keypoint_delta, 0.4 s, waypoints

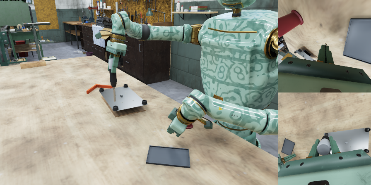R -127 247 904, -23 96 -13, -48 0 88, 31. L 116 439 696, -28 78 55, -53 36 -77, 2. Base. Camera 1251, -1 37 93, 100 2 0

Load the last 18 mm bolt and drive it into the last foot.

R500499500486501527515501473 L505518506492468539463442537 B500500500
